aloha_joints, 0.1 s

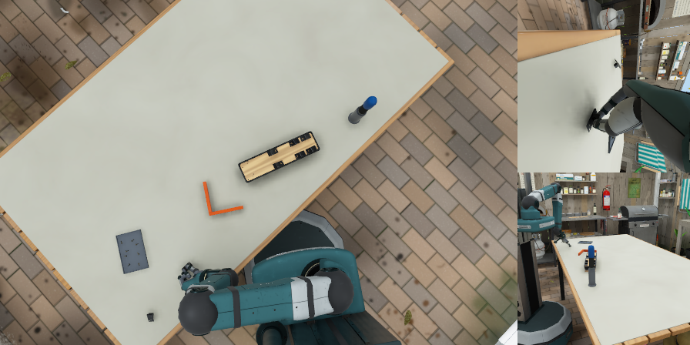R joints -84 65 127 -64 -55, 124 454 22, 53 38 -76, -58 82 0, 0, tips 15 36 124, 17 55 126, 6 44 67. Torso joints 710. Base. Camera 291 158 1386, 11 -2 -99, -16 -99 1
[-1.472, 1.129, 2.210, -1.121, -0.963, 0.00, 0.015, 0.036, 0.124, 0.017, 0.055, 0.126, 0.006, 0.044, 0.067, 0.710, 0.000, 0.000, 0.000]

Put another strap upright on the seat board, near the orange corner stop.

[-1.497, 1.080, 2.229, -1.092, -0.964, 0.00, 0.016, 0.042, 0.122, 0.017, 0.050, 0.124, 0.006, 0.044, 0.066, 0.710, 0.000, 0.000, 0.000]
